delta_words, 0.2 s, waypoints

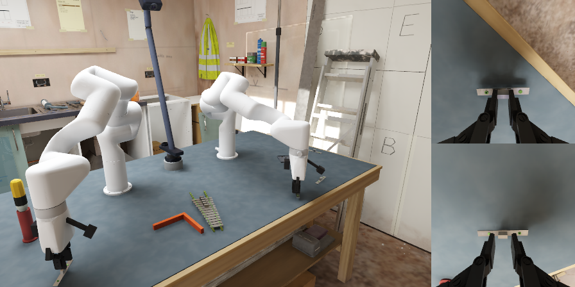R -449 558 688, 0 100 0, 3 0 -100, 27. L 330 569 1121, 0 100 0, -20 0 -98, 17. Camera 613, -1 31 95, 100 2 0

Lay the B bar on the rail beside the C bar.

R up 1 tipaway 0 L left 36 up 35 near 1 cw 6 close 8
